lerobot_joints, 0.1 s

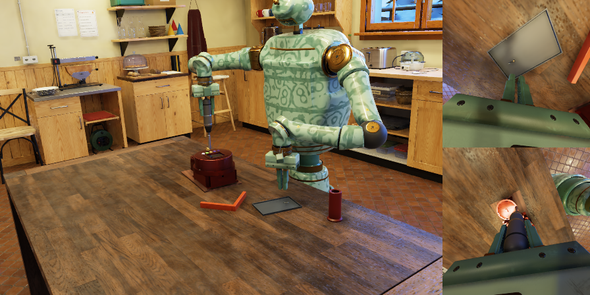R joints 86 60 -77 131 128 -118 40, 365 -241 265, 0 0 -100, -94 35 0, 36. L joints 30 45 -52 120 86 -118 -53, 346 215 60, -1 0 -100, 49 -87 -1, 7. Torso joints 350. Base. Camera 1244 1215 615, -52 -80 -29, -83 56 -6
{"right_j1.pos": 85.9, "right_j2.pos": 60.4, "right_j3.pos": -77.3, "right_j4.pos": 130.5, "right_j5.pos": 128.5, "right_j6.pos": -118.3, "right_j7.pos": 39.8, "right_grip.pos": 32, "left_j1.pos": 30.3, "left_j2.pos": 44.6, "left_j3.pos": -52.0, "left_j4.pos": 119.7, "left_j5.pos": 86.0, "left_j6.pos": -118.4, "left_j7.pos": -53.1, "left_grip.pos": 7, "t1.pos": 350.3, "forward.pos": 0.0, "left.pos": 0.0, "turn_left.pos": 0.0}

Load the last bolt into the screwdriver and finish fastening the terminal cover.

{"right_j1.pos": 86.1, "right_j2.pos": 60.4, "right_j3.pos": -77.3, "right_j4.pos": 130.5, "right_j5.pos": 128.7, "right_j6.pos": -118.4, "right_j7.pos": 39.8, "right_grip.pos": 23, "left_j1.pos": 29.5, "left_j2.pos": 45.9, "left_j3.pos": -52.3, "left_j4.pos": 119.6, "left_j5.pos": 84.5, "left_j6.pos": -116.2, "left_j7.pos": -75.8, "left_grip.pos": 8, "t1.pos": 350.4, "forward.pos": 0.0, "left.pos": 0.2, "turn_left.pos": 0.0}
